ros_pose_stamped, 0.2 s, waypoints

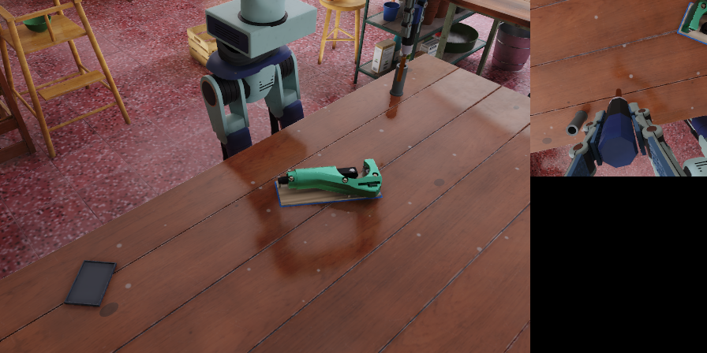R 393 225 329, 0 0 -100, 3 -100 0, 31. Base. Camera 1040 -878 880, -55 49 -68, 66 75 0
pose: {position: {x: 0.3925, y: 0.2252, z: 0.3288}, orientation: {x: -1.000, y: -0.013, z: 0.001, w: 0.001}}
gripper: {position: 0.0313}
base: {forward: 0.0000, left: 0.0000, turn_left: 0.000}

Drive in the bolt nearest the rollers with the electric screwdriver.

pose: {position: {x: 0.4176, y: 0.1780, z: 0.3268}, orientation: {x: -1.000, y: -0.014, z: -0.001, w: -0.001}}
gripper: {position: 0.0004}
base: {forward: 0.0000, left: -0.0001, turn_left: 0.000}
